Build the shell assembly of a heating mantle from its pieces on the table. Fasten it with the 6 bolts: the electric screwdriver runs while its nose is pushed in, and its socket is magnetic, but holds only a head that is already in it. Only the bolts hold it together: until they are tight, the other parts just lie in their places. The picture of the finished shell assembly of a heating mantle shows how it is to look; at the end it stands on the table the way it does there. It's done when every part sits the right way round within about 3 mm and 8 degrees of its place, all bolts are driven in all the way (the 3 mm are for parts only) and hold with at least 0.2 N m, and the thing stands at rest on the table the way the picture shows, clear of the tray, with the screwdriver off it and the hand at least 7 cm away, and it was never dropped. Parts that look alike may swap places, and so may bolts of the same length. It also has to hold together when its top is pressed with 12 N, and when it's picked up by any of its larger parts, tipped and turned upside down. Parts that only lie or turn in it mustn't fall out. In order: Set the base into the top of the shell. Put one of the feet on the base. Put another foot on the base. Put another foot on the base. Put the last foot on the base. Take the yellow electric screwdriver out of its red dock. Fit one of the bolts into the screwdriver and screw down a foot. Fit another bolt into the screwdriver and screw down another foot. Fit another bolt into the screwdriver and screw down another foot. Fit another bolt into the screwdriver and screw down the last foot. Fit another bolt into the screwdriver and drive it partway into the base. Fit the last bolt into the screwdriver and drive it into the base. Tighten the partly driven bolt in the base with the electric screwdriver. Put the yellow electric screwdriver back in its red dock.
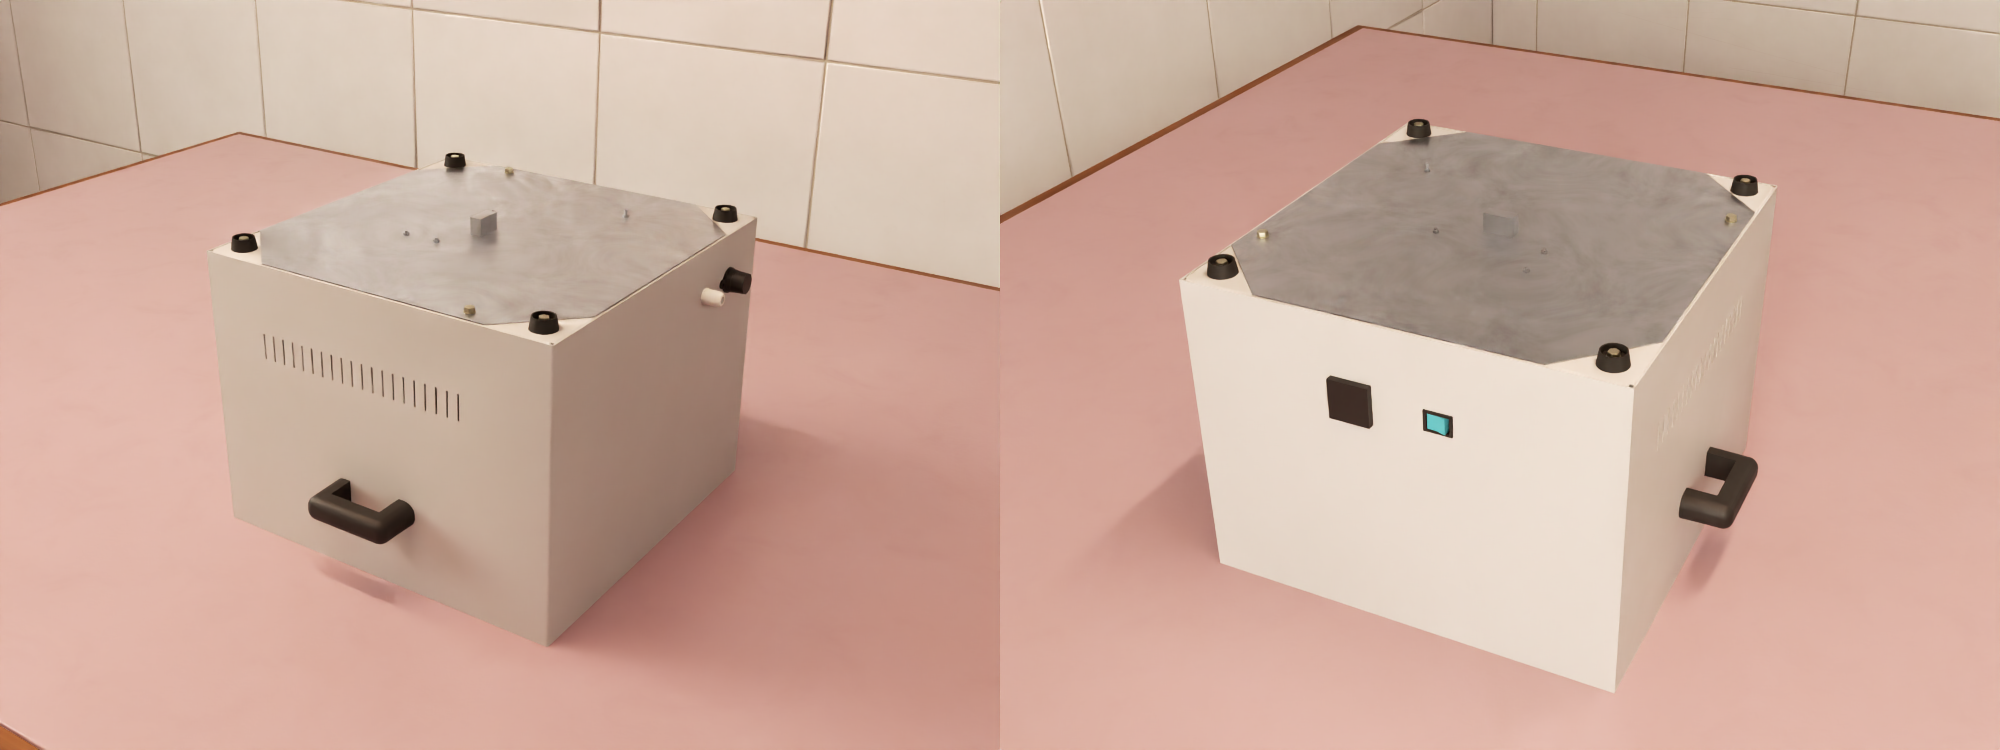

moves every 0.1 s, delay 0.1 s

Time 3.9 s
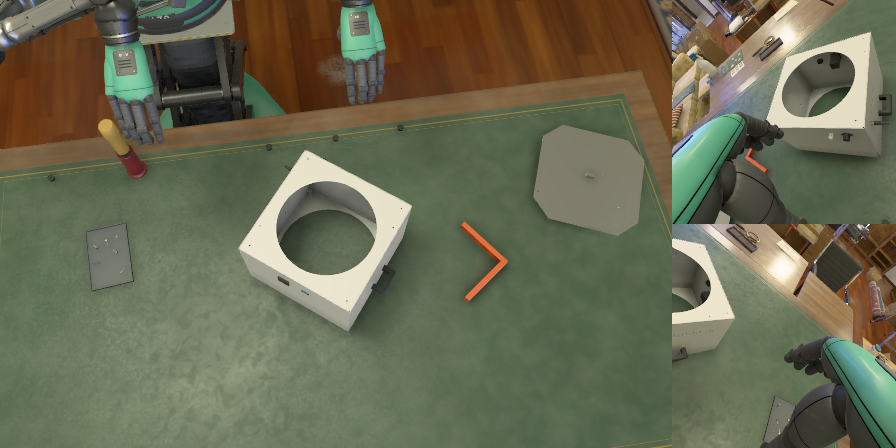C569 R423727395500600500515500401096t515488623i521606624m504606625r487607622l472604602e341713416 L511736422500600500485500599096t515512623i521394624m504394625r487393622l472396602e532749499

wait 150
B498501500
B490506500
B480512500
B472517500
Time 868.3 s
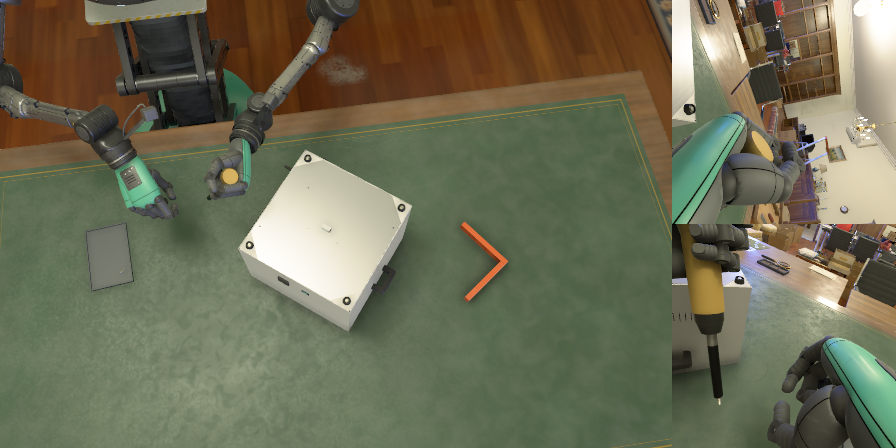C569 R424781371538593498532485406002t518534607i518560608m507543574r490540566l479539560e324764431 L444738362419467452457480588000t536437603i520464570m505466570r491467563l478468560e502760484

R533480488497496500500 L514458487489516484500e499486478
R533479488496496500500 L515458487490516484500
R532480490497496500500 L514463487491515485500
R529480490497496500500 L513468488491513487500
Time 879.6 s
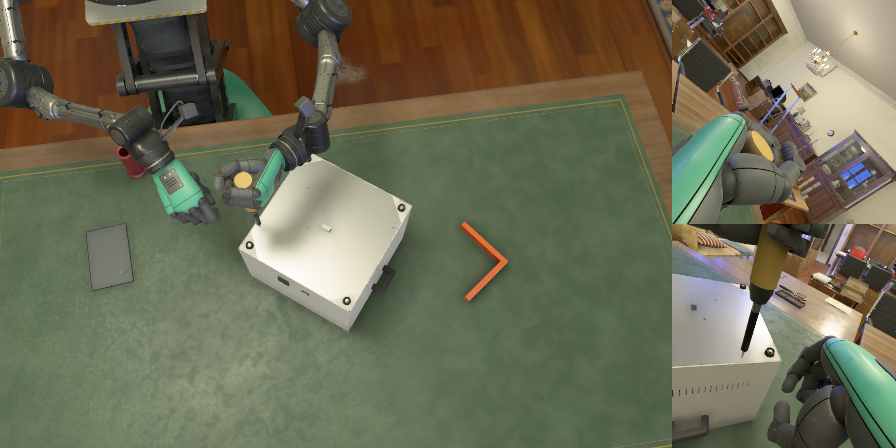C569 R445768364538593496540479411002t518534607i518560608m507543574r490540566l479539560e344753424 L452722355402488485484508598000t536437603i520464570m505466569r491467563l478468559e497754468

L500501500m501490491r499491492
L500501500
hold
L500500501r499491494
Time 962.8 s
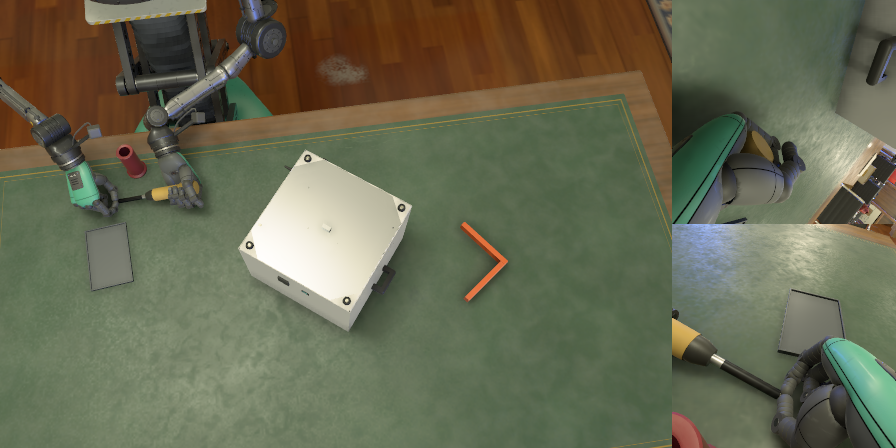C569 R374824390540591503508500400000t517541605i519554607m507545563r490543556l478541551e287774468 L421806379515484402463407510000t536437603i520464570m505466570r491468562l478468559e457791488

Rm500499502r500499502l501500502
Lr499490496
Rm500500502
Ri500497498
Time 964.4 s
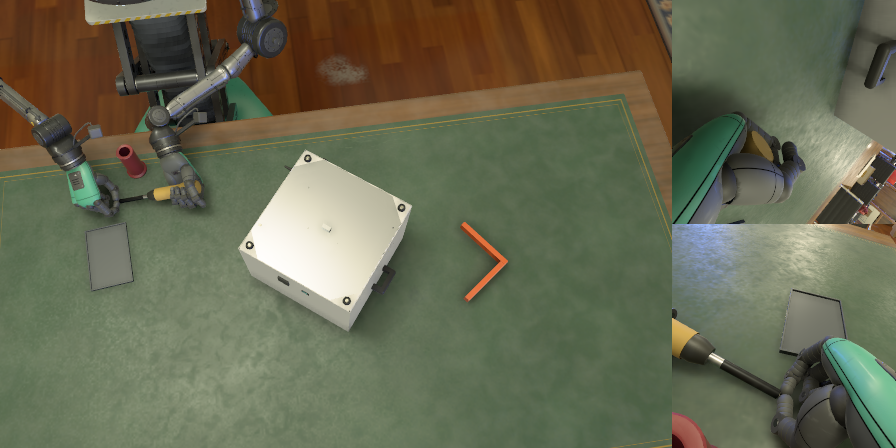C569 R375824390541591503508500400000t518540605i519555607m507544566r490542559l478540554e288774468 L423806379516484403464407510000t536437603i520464570m505466570r490467563l478468559e458791488

Rt500495501i500504501
Rt500496501i500504501
Ri499504501
Rt499497501
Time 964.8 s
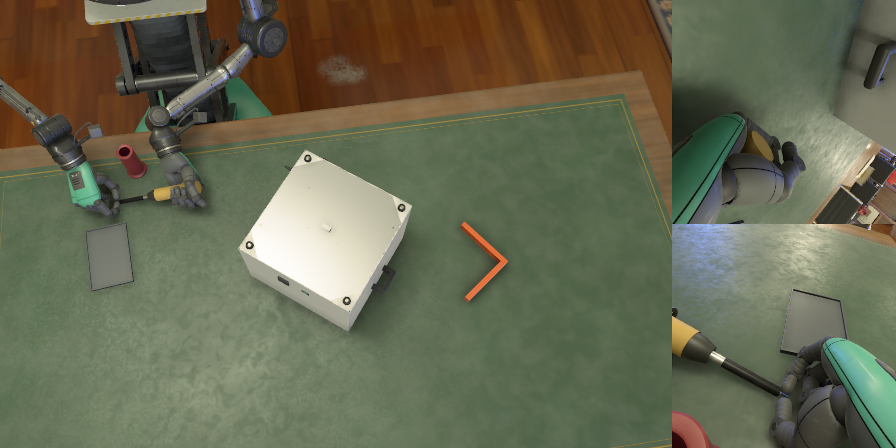C569 R375824390541591503508500400000t518536605i520558607m507544566r490542559l478540554e288774468 L423806379516483403463407510000t536437603i520464570m505466570r491468562l478468559e458791488

hold
hold
R499499500 L501499500
R498496499i499501501m499499508r500498507l501499506 L502498500
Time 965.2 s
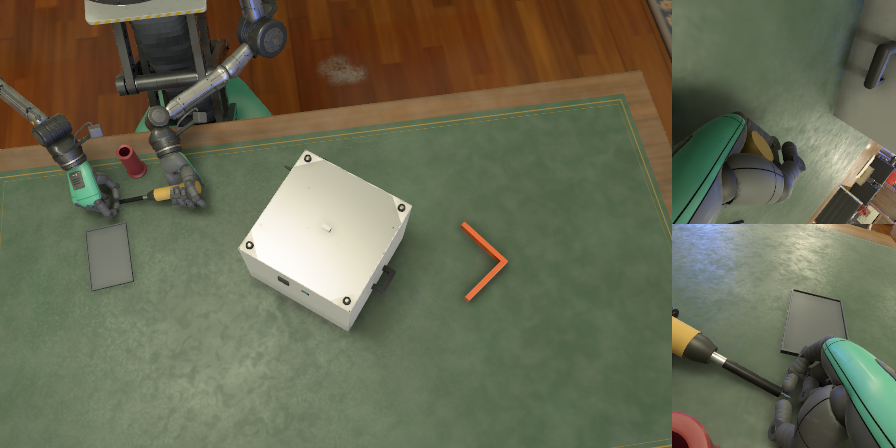C569 R375824390541591503508500400002t517535605i519559607m507544566r490542559l478540554e288774468 L423806379516483403464407510000t536437603i520464570m505466570r491468562l478468559e458791488

R497492499t501502500i500498499m499499507r500499506l501499505 L503495501r499490495
R496487500t501506498i501494497m500500503r500500502l500500501 L504492501
R495487500t501507497i501493497m500500497r500500497l500500497 L504491501
R495488500t500498501i500501501m500500502r500500502l500500502 L503492500l501492489
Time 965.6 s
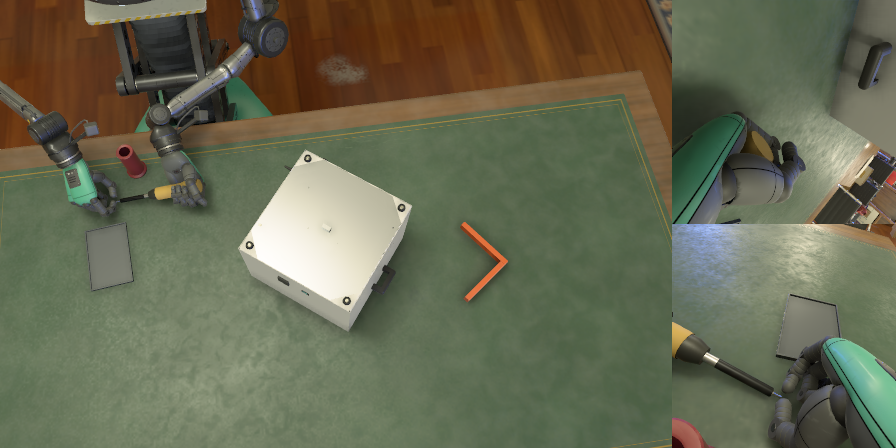C569 R373820390541591503508500400000t518539604i519556605m506544570r490541563l479540556e286772468 L424803379516483403464407510000t536437603i520464570m505466570r491468562l478468559e459791489

R497492500m500500502r500499503l500499503 L501494500
R498496500m500501503r500500502l500499502 L501497500
Ri499502501m500501502r500500501l500500501 Lm501490490
Rm500500502
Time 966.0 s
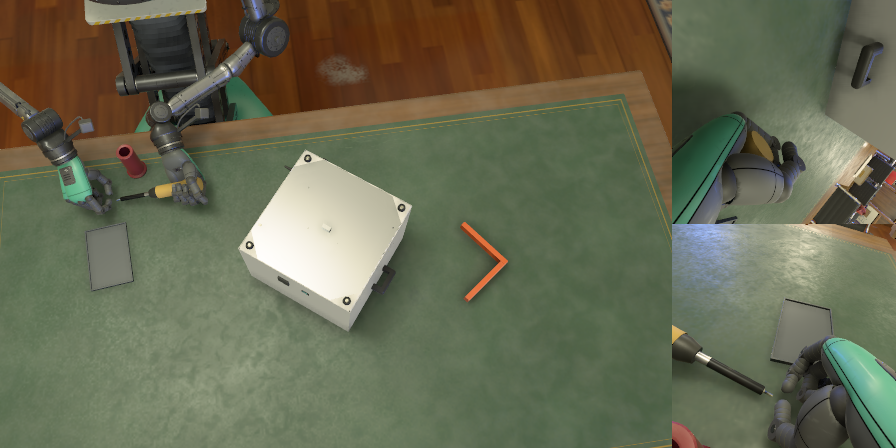C569 R372818390541591503508500400002t518535606i519559607m506544573r490540565l478539559e285771468 L425802379516483403463407510000t536437603i520464570m505466570r491468562l478468559e459791489

Lr500490496
hold
Lm500490491
hold
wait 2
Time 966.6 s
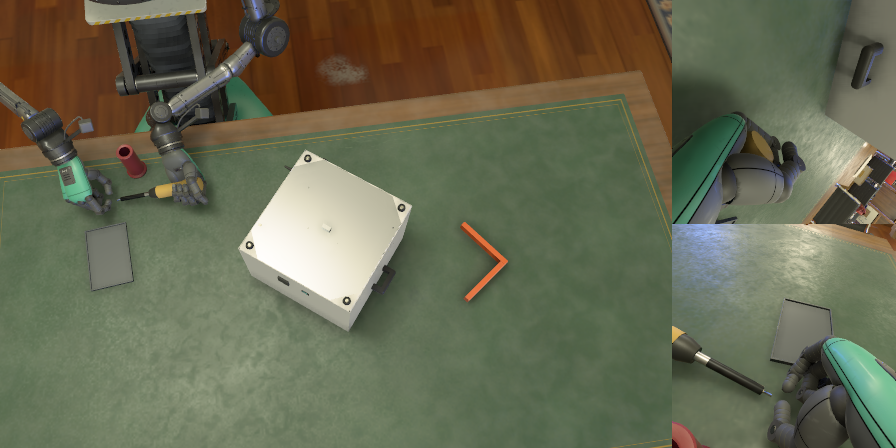C569 R372818390541591503508500400002t518534606i518560608m506543574r490540566l479539560e285771468 L425802379516483403464407510000t536437603i520464570m506466569r491467563l478468559e459791489

Lm499490491r499490494
hold
Lr499491494
hold
hold
hold
Li502492487r499491493
Ll500492490
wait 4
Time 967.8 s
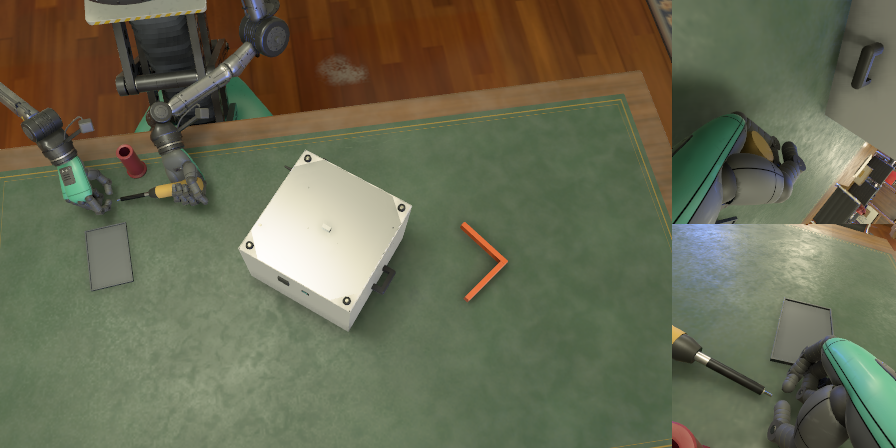C569 R372818390541591503508500400002t518534606i518560608m506543574r490540566l479539560e285771468 L425802379516483403464407510000t536437603i520464570m505466570r491468562l478468559e459791489

Li501492486m500490491
hold
hold
hold
Lr499490495
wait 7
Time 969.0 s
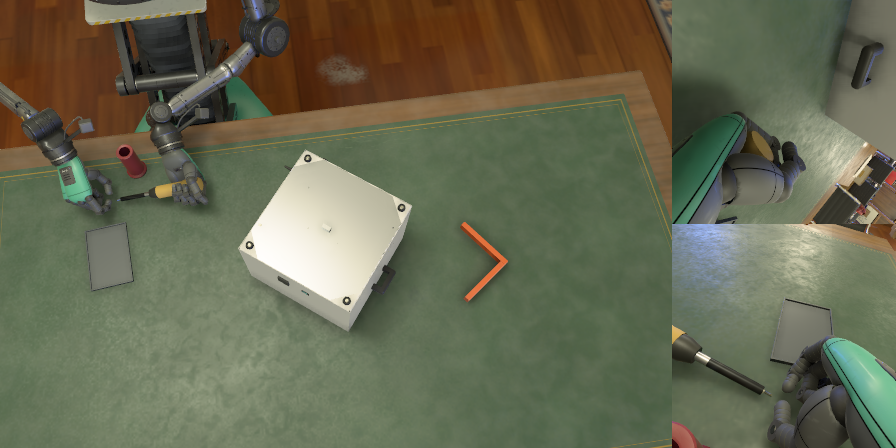C569 R372818390541591503508500400002t518534606i518560608m506543574r490540566l479539560e285771468 L425802379516483403464407510000t536437603i520464570m505466570r491467563l478468559e459791489

Li501492486r500490496
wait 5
Lr499491494
hold
hold
hold
hold
Lr499491493
hold
hold
hold
R500497500 L500495500501501500500
R501492500 L500488500e505498497
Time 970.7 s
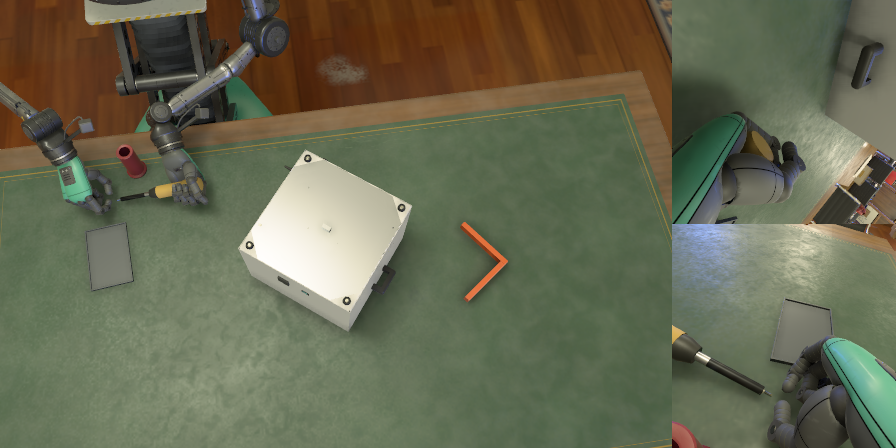C569 R372818390541591503508500400002t518534606i518560608m506543574r490540566l479539560e285771468 L425802379516483403464407510000t536437603i520464570m505466570r490467562l478468559e459791489

R507485498499499500500 L501475502499503497500
R517479495498496499500 L503460504496507492500r500490495
R525474492497494499500 L505451506494510489500m500490490e526492499
R529472490497494499500 L507448507493510487500l500493489
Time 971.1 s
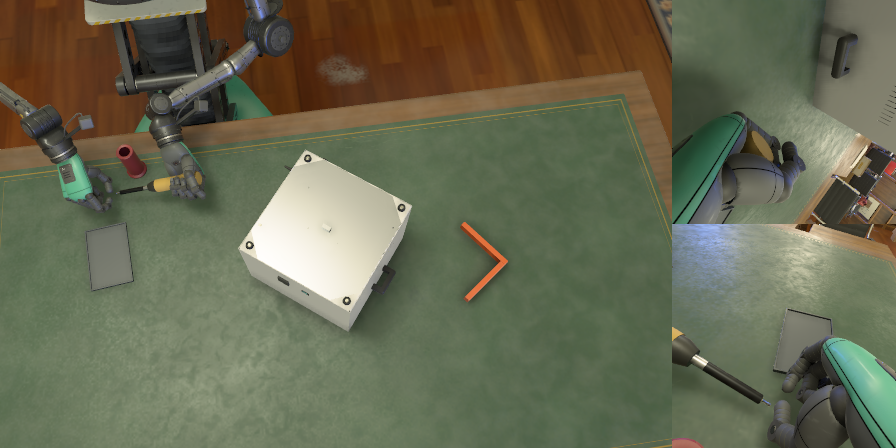C569 R377811388541591503512498401002t518534606i518560608m506543574r490540566l479539560e287771463 L425789380507479402457411516000t536437603i520464570m505466570r491467562l478468559e467789488

R530473489497494499500 L507448507493510487500
R531473489497494499500 L505446507492510487500e529485497
R530473489497494499500 L504445507492511487500
R530474490497494499500 L504446506493511487500l501492489
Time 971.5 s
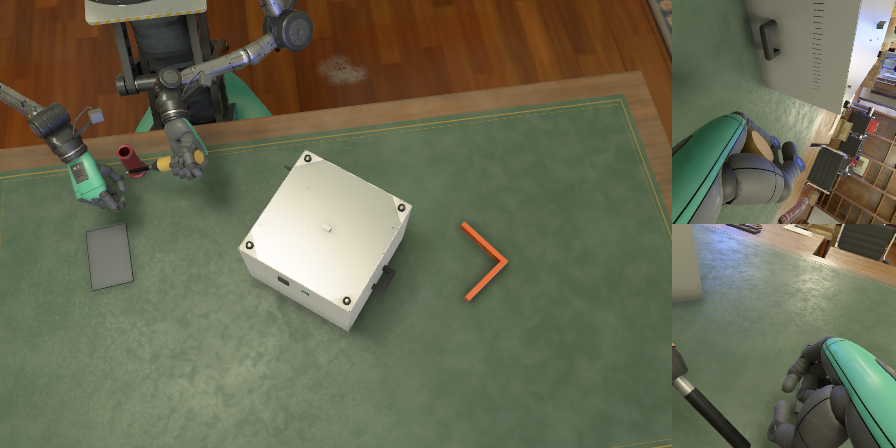C569 R390799384542591503520494402002t518534606i518560608m506543574r490540566l479539560e297773454 L427767383487470406444424532000t536437603i520464570m506466569r491467562l478468559e479783487

R531476491497494498500 L505447505493510487500
R530476491496494498500 L505447505493510487500r499490495e529477493
R531476491496494499500 L510449502493511487500m500490491
R532475491497495499500 L517451497493511487500
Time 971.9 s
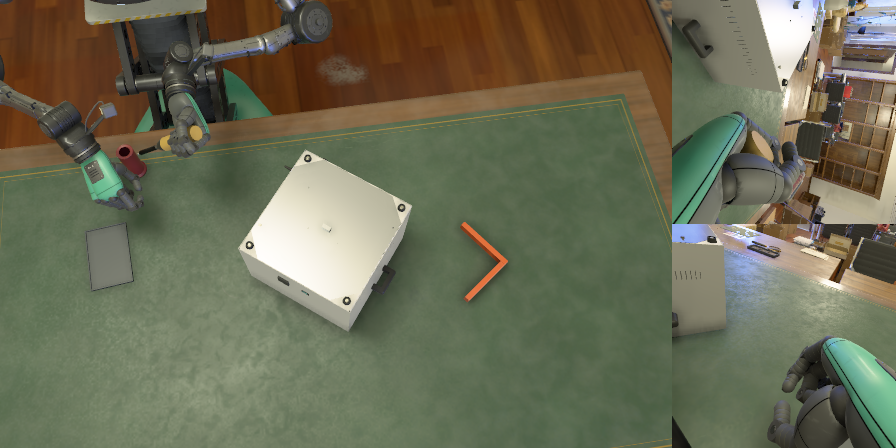C569 R403790380544590502529489405002t518534606i518560608m506543574r490540566l479539560e307773446 L428745386467465412437439548000t536437603i520464570m506466569r491467562l478468559e491773485

R529477493497495499500 L523461492494510488500
R522482495497496499500 L522476489495508490500e536456504
R516486495498497499500 L520487487496506492500i500492486e539438500
R514487494498497499500 L522490486497505493500r499490496e534434501
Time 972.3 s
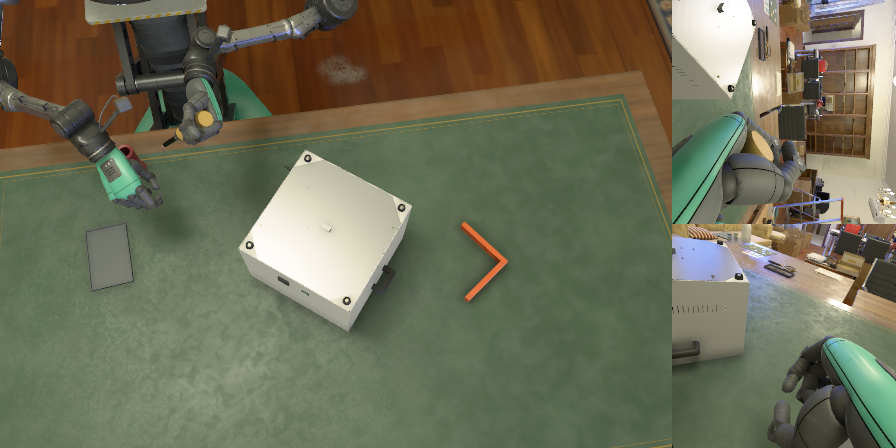C569 R414781377544590502535485407002t518534606i518560608m506543574r490540566l479539560e315771440 L436732383450465421435455561000t536437603i520464570m506466569r491467562l478468559e506754486

R516484494498497499500 L530491482497506493500e524449510
R522480493498496499500 L539494476495508490500i501492486
R528475492497494499500 L545493471494510487500
R531475490496494499500 L545489468494511486500
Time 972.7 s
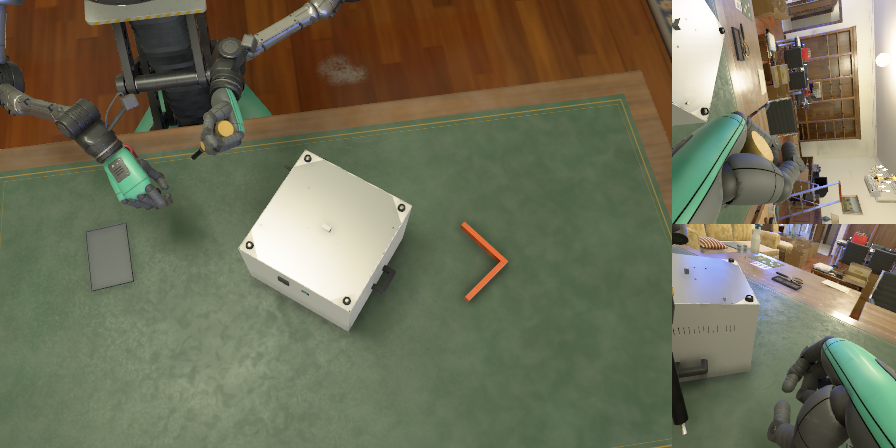C569 R422774374546589502540482410002t518534606i518560608m506543574r490540566l479539560e323767434 L448728375438467429437467570000t536437603i519464570m506466569r491467562l478468559e513740491

R531475490496494498500e525483484 L542485466494511486500
R531475491497494498500 L539480465493510486500
R530475491497494498500 L535476464493510486500l500492490
R529475491497495499500 L531474463494510486500e484515466
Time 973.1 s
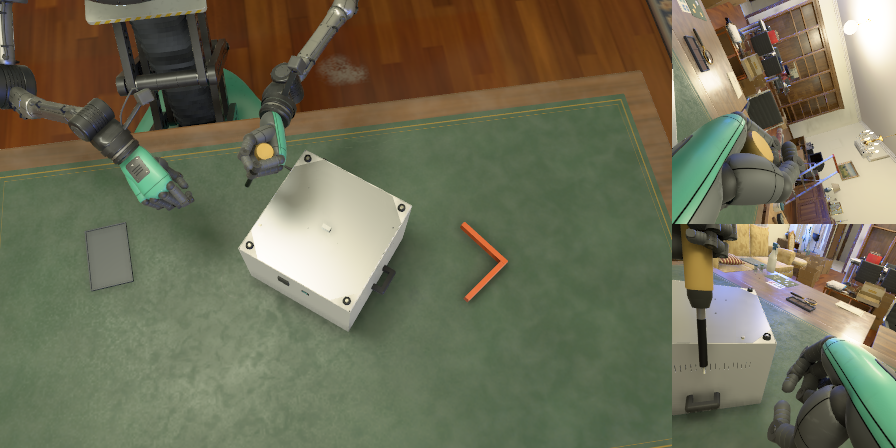C569 R435763371547588502548477415002t518534606i518560608m506543574r490540566l479539560e334760428 L465721361422474443444487582000t536437603i519464570m506466569r491467562l478468559e511741487

R528475491496495499500 L528473465494510487500
R526477492497495498500 L525476467495508488500e478502457
R521481494497496498500 L519479474496507490500
R514487497498498499500 L512484483497504493500
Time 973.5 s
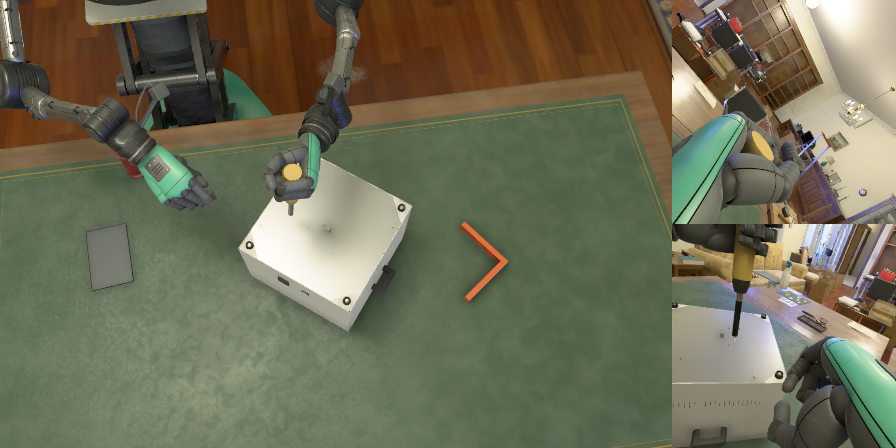C569 R447754367548588503553473420002t518534606i518560608m506543574r490540566l479539560e344753424 L476711348411485457456504590000t536437603i519464570m506466569r491467562l478468559e503743470

R508492499 L505491491499502496500
L502495497
hold
hold
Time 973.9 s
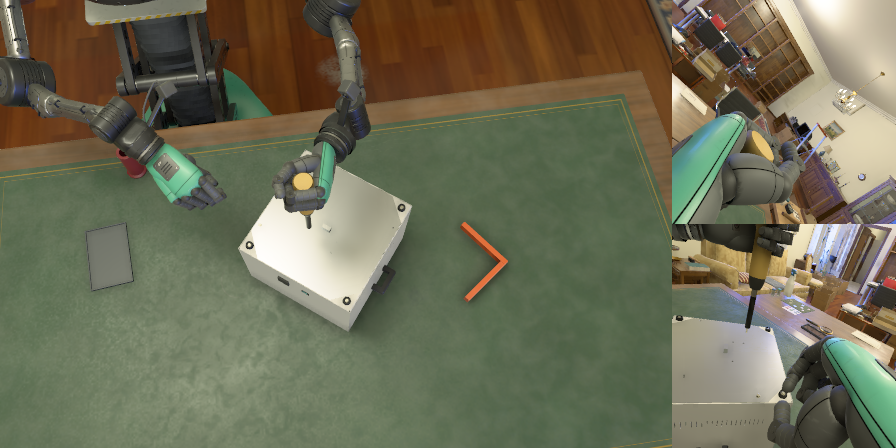C569 R450751366549587502554472421002t518534606i518560608m506543574r490540566l479539560e347751424 L479708344409488460459508591000t536437603i519464570m506466569r491467562l478468559e501741466

R500500500500499500500
L499499500500500499500r498490496
hold
R499499501 Li502492486
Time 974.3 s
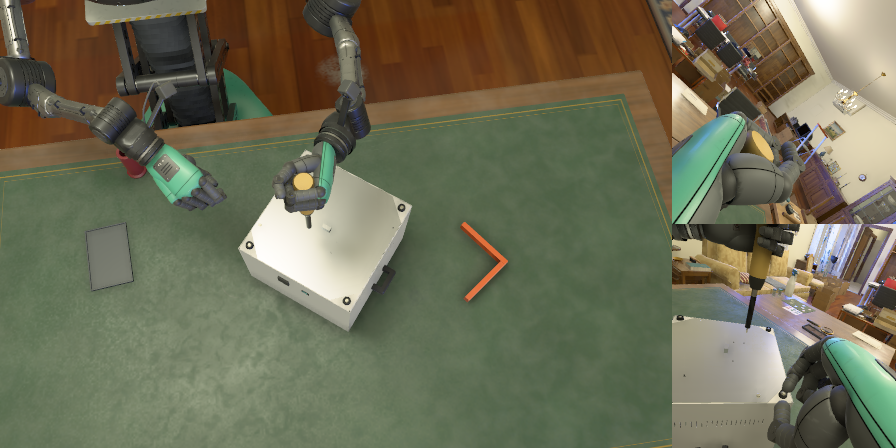C569 R450752366549587503555472421002t518534606i518560608m506543574r490540566l479539560e347751424 L479708344409488460459508591000t536437603i519464570m506466569r491467562l478468559e501741466

Lr499490496
hold
L499499501500500499500
hold
L500499501
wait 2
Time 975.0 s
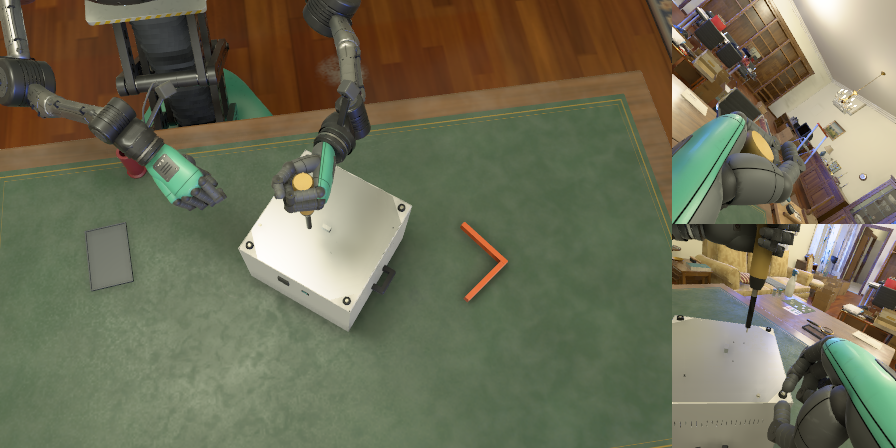C569 R450751366549587502555472421002t518534606i518560608m506543574r490540566l479539560e346751424 L479708344409489460459508591000t536437603i520464570m506466569r490467562l478468559e501741466

Li501492486
hold
Lr500490496
Lm499489492
R500499501 B500506500
B500517500
B500529500
Lm500490491 B500539500
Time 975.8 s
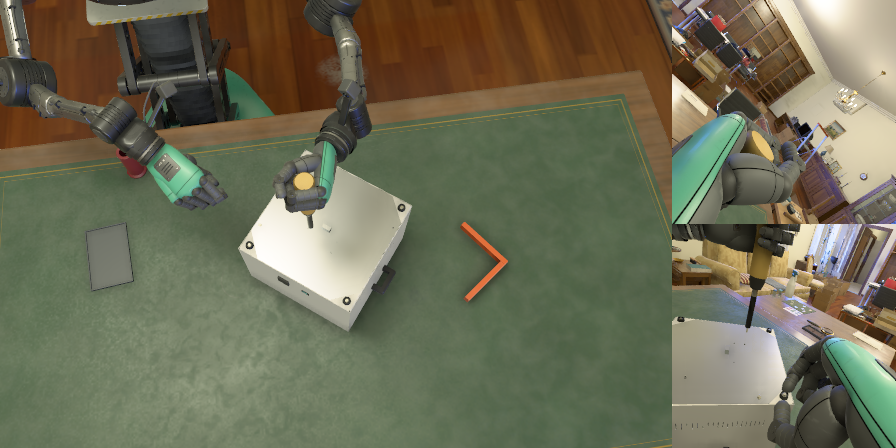C569 R452751366549587503555471421002t518534606i518560608m506543574r490540566l479539560e349751425 L480707345409489460459508591000t536437602i520464570m505465570r491467562l478468559e504741466

B500547499
B500552499
B500552499
B500548500
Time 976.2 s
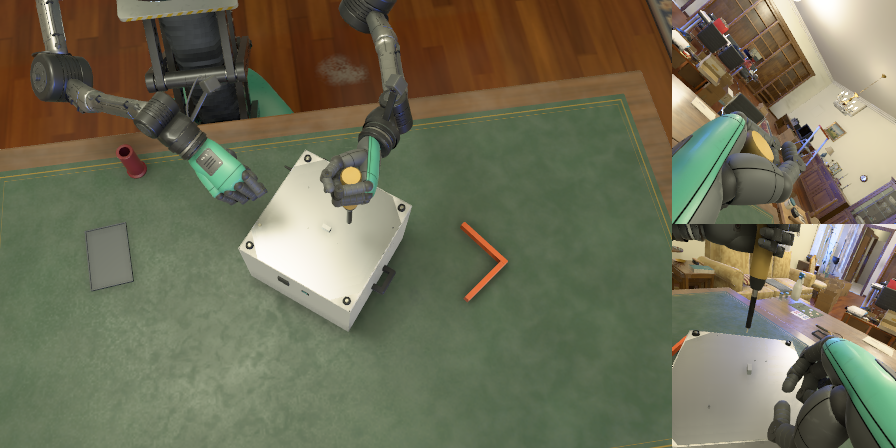C569 R474751370549587502555472421002t518534606i518560608m506543574r490540566l479539560e373751428 L503708348409489460459508591000t536437602i520464570m505466569r491467562l478468559e527741470

B500542500
Lr499490496 B500533500
B500521499
hold
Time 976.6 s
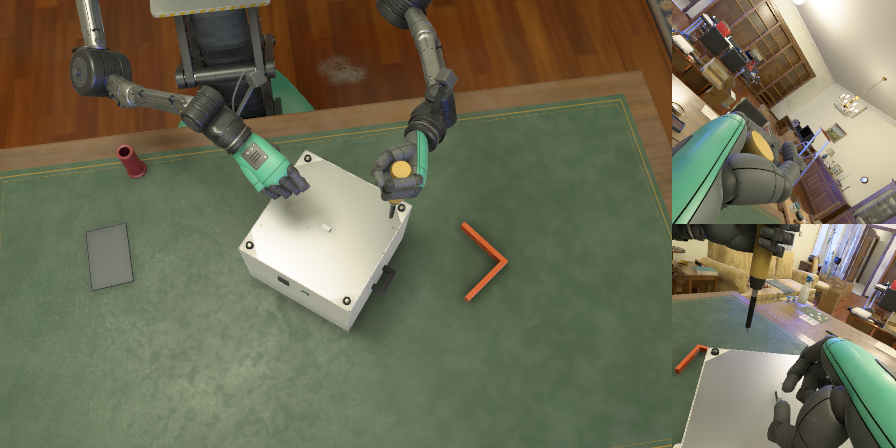C569 R491752373548588502555472421002t518534606i518560608m506543574r490540566l479539560e387751431 L519708351409488460459508591000t536437602i520464570m505466569r491467562l478468559e541741472

hold
Ll500492491
hold
hold
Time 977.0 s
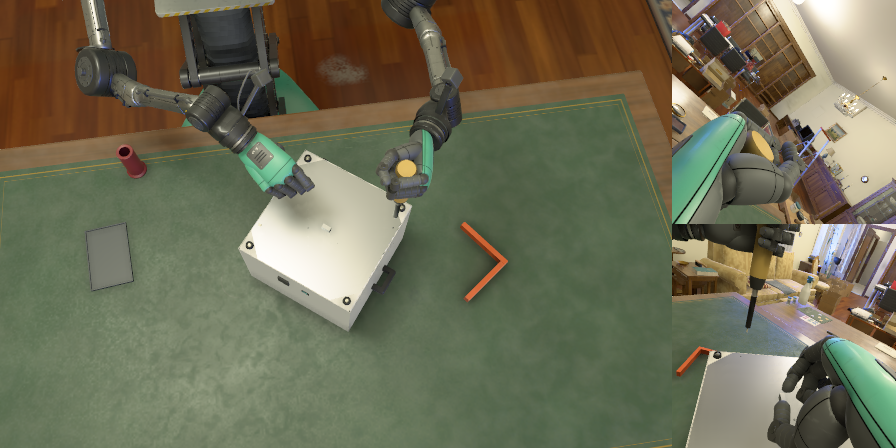C569 R490751372549587502555472421002t518534606i518560608m506543574r490540566l479539560e387751431 L518708350409489461460508591000t536437602i520464570m505465569r491467562l478468559e541741472

hold
hold
hold
Ll500493490
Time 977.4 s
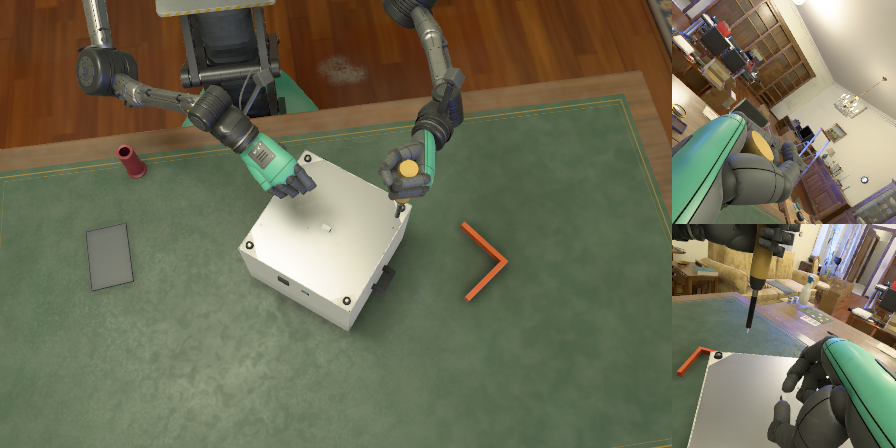C569 R491751373549587502555472421002t518534606i518560608m506543574r490540566l479539560e387751431 L519708351409489460459508591000t536437602i520464570m505465569r491467562l478468560e542741472

Lr499490495
hold
hold
hold
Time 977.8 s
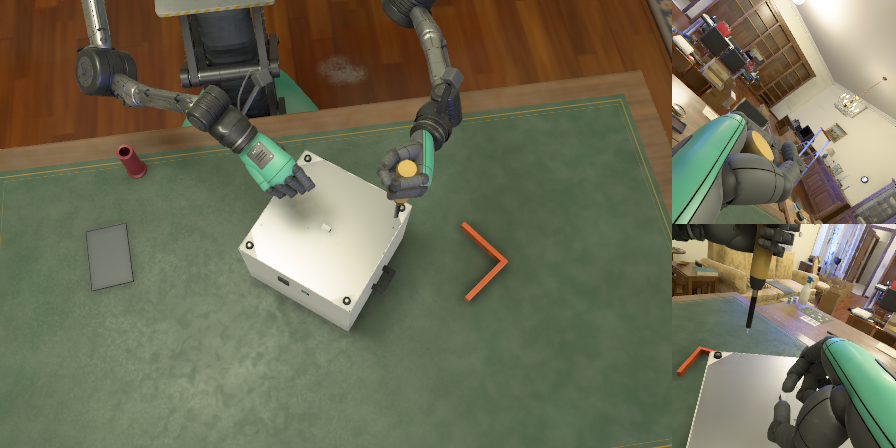C569 R491751372549587502555472421002t518534606i518560608m506543574r490540566l479539560e387751431 L519708350409489460459508591000t536437602i520464570m505465569r491467562l478468559e541741472

L499500501m500490491l501493490
R500499501 L500505501
L501512501
R501499502 L501522501
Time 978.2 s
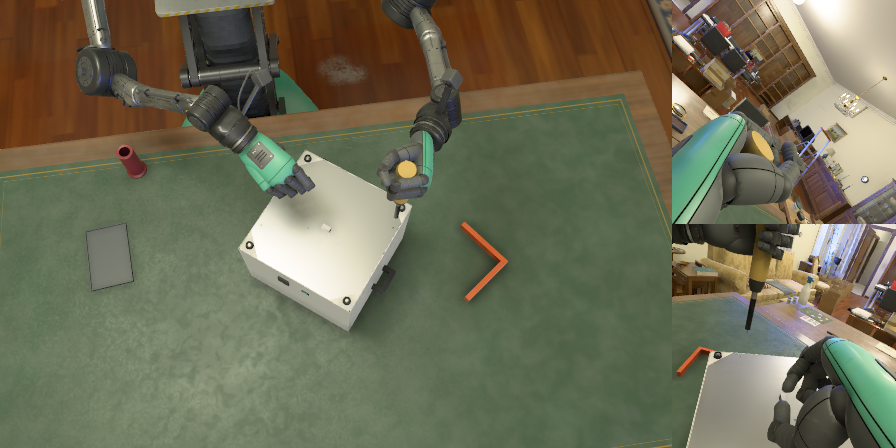C569 R491751373549587502555472421002t518534606i518560608m506543574r490540566l479539560e387751431 L519710351409489460459508591000t536437602i520464570m505466569r491467562l478468559e541743472

R502499502 L501527502500500500500
R502500502 L501522502
L500513501i501493485
L499505501
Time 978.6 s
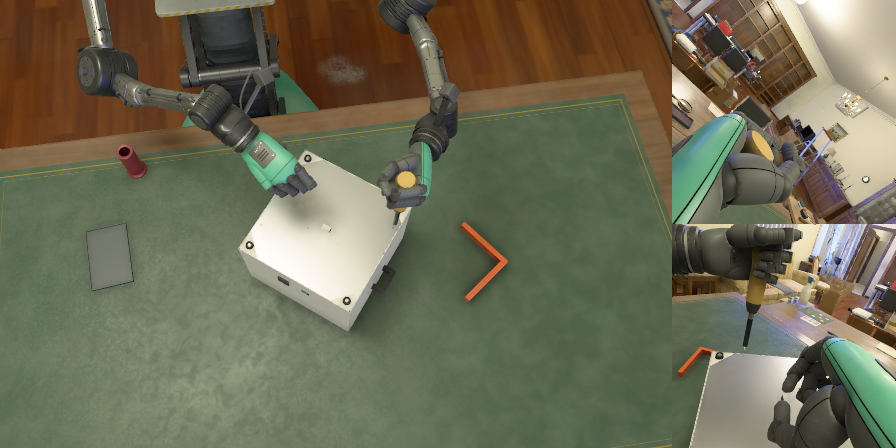C569 R491751373549587502555472421002t518534606i518560608m506543574r490540566l479539560e388751431 L520720351409488460459508591000t536437603i520464570m505466569r491467562l478468559e540748473

R499499501
hold
hold
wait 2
Ll500493489
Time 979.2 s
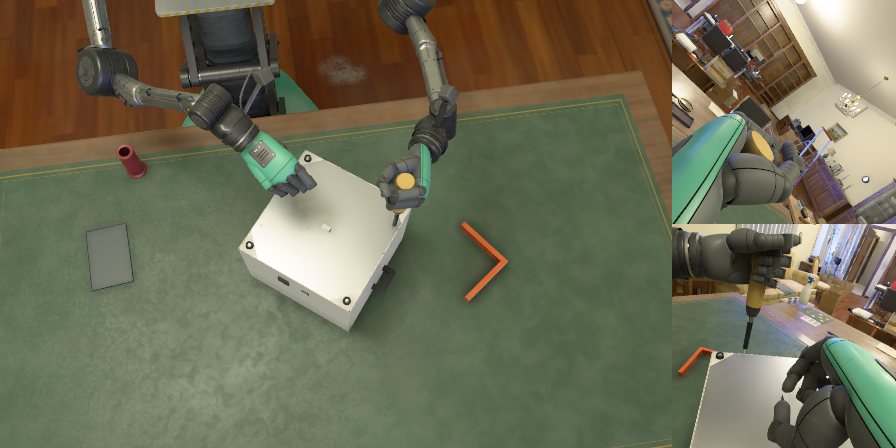C569 R491751373549587502555472421002t518534606i518560608m506543574r490540566l479539560e387751431 L520720351409488460459508591000t536437603i520464570m505466569r491467562l478468559e540748473

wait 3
Li501492486
Ll501492490
hold
hold
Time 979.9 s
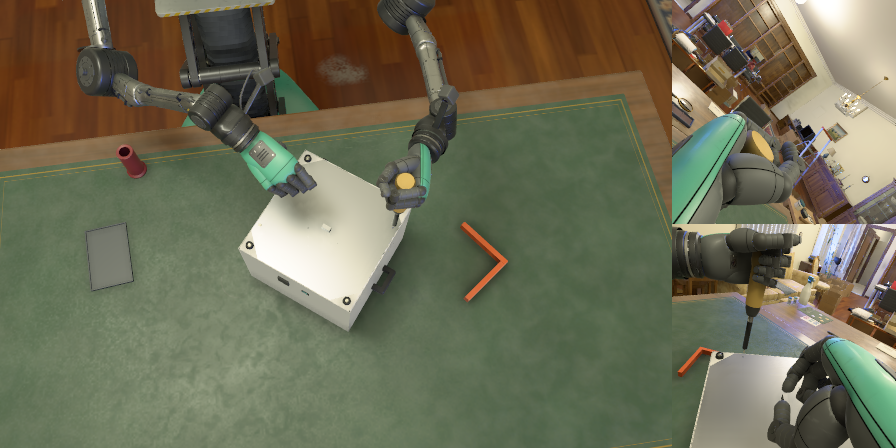C569 R491751373549587502555472421002t518534606i518560608m506543574r490540566l479539560e387751431 L520720351409488460459508591000t536437603i520464570m505466569r491467562l478468559e540748473

Lr499490496
hold
hold
hold
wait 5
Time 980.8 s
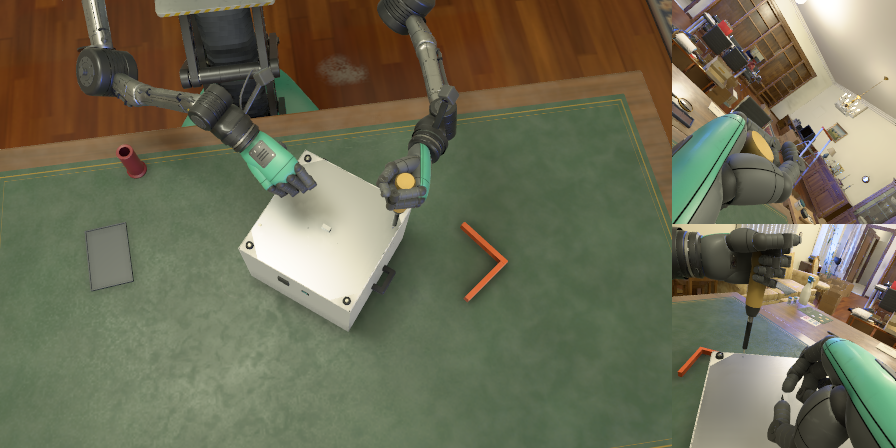C569 R491751373549587502555472421002t518534606i518560608m506543574r490540566l479539560e387751431 L520720351409488460459508591000t536437603i520464570m505466569r491467562l478468559e540748473

hold
Lm500489492
hold
Ll500492491
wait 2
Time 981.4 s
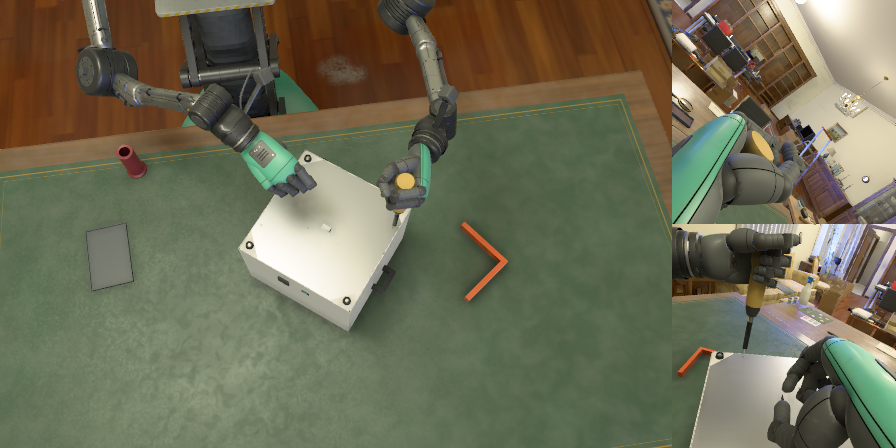C569 R491751373549587502555472421002t518534606i518560608m506543574r490540566l479539560e387751431 L520720351409488460459508591000t536437603i520464570m506465570r491467562l478468559e540748473

hold
hold
Ll500493490
hold
Lm500490491
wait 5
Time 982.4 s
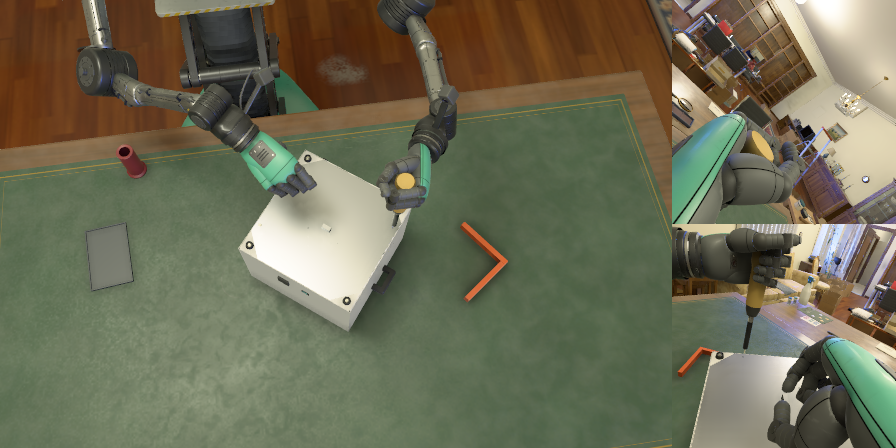C569 R491751373549587502555472421002t518534606i518560608m506543574r490540566l479539560e387751431 L520720351409488460459508591000t536437603i520464570m506466569r491467562l478468559e540748473

hold
hold
Lr500490496
hold
hold
Ll501493489
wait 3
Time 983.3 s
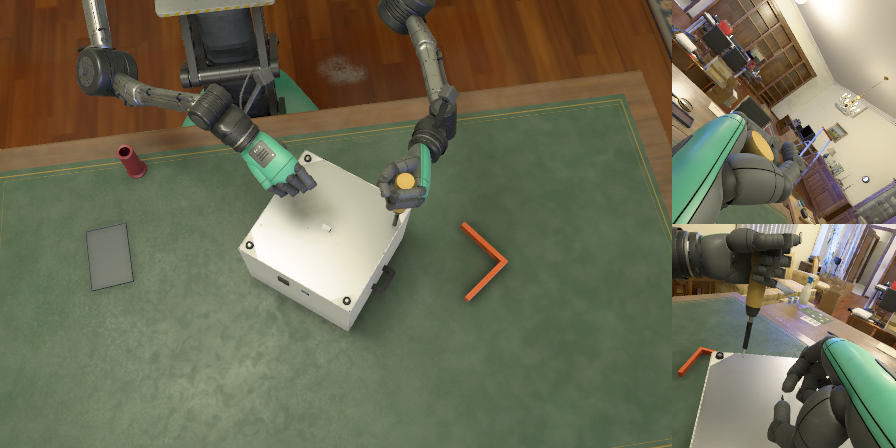C569 R491751373549587502555472421002t518534606i518560608m506543574r490540566l479539560e387751431 L520720351409488460459508591000t536437603i520464570m506466569r491467562l478468559e540748473

Lm499490491r499490496
hold
hold
hold
hold
